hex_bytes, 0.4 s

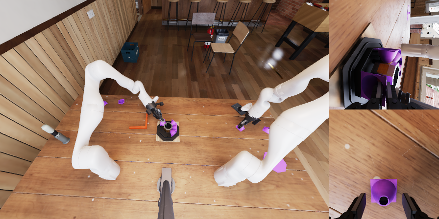R 582 777 465, 0 100 0, 87 0 50, 59. L -22 742 489, 62 41 -67, 31 -91 -27, 6. Camera 819, 0 79 62, 100 0 0

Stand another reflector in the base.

8038028C38008007E44E7800801800819803800FFF
